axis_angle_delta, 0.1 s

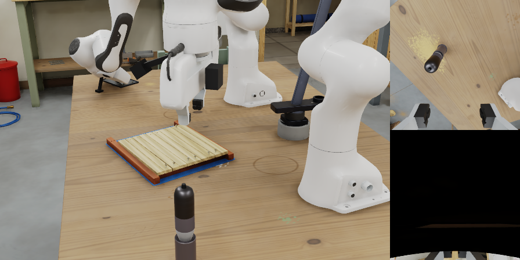R 515 -661 20, -58 -47 -67, 63 -78 0, 6. L 438 542 330, 0 0 -100, -50 -86 0, 60. Camera 587 1299 625, -18 -90 -40, -98 21 -2

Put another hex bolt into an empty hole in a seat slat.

right position: 0.0 0.0 0.4; gripper: 0.0
left position: 0.0 0.0 0.0
